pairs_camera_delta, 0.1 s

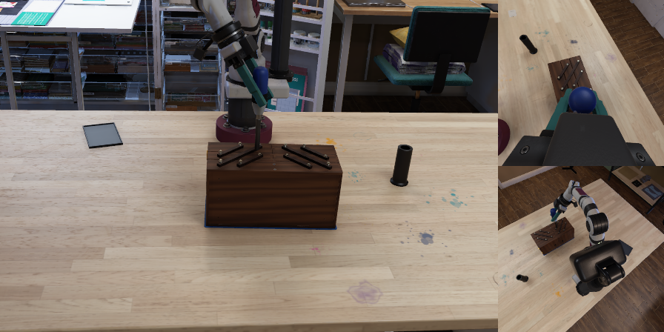R 34 -150 1342, 50 84 22, -36 43 -83, 35. Camera 808, 4 -88 -48

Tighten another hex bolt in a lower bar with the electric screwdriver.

position x=-19 y=-20 z=+10 rotation rx=+0.1 ry=-0.1 rz=-0.1 grip=-10
